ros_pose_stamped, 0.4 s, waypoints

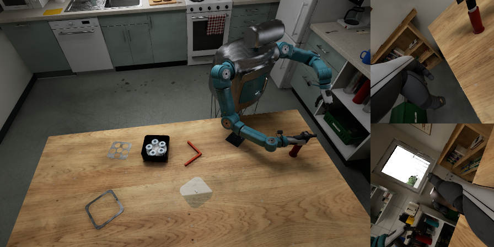R 566 25 952, -25 93 26, 95 29 -13, 0, tips 67 94 79, 21 42 82, 5 42 78. L 479 291 903, 0 0 -100, -97 26 0, 32, tips 15 -15 124, 15 -79 125, 6 -43 74. Base. Camera 894 -956 1902, -58 33 -75, 52 86 -3
right_pose: {position: {x: 0.5656, y: 0.0254, z: 0.9515}, orientation: {x: -0.399, y: -0.456, z: -0.441, w: 0.661}}
right_gripper: {position: 0.0000}
right_thumb: {thumb_x: 0.0675, thumb_y: 0.0945, thumb_z: 0.0792}
right_index: {index_x: 0.0213, index_y: 0.0417, index_z: 0.0818}
right_middle: {middle_x: 0.0049, middle_y: 0.0417, middle_z: 0.0778}
left_pose: {position: {x: 0.4792, y: 0.2911, z: 0.9033}, orientation: {x: -0.609, y: 0.793, z: 0.001, w: 0.001}}
left_gripper: {position: 0.0318}
left_thumb: {thumb_x: 0.0150, thumb_y: -0.0145, thumb_z: 0.1243}
left_index: {index_x: 0.0150, index_y: -0.0791, index_z: 0.1251}
left_middle: {middle_x: 0.0064, middle_y: -0.0434, middle_z: 0.0741}
base: {forward: 0.0000, left: 0.0000, turn_left: 0.000}

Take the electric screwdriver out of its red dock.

right_pose: {position: {x: 0.5654, y: 0.0279, z: 0.9728}, orientation: {x: -0.392, y: -0.437, z: -0.447, w: 0.675}}
right_thumb: {thumb_x: 0.0648, thumb_y: 0.0957, thumb_z: 0.0797}
right_index: {index_x: 0.0221, index_y: 0.0384, index_z: 0.0754}
right_middle: {middle_x: 0.0048, middle_y: 0.0398, middle_z: 0.0703}
left_thumb: {thumb_x: 0.0151, thumb_y: -0.0146, thumb_z: 0.1243}
left_index: {index_x: 0.0150, index_y: -0.0792, index_z: 0.1251}
left_middle: {middle_x: 0.0064, middle_y: -0.0435, middle_z: 0.0742}
base: {forward: 0.0001, left: 0.0001, turn_left: 0.000}
